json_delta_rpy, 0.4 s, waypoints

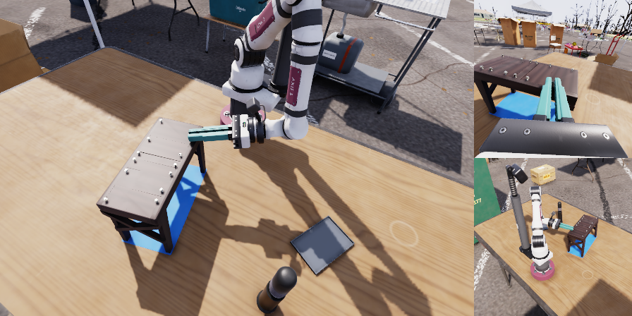R 311 14 202, 49 -86 -17, -87 -50 1, 6. Camera 645 293 619, -59 -28 -76, -49 87 7

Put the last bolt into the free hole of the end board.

{"arm": {"position": {"x": 0.0, "y": 0.0, "z": -3.2}, "grip": 0.04}}
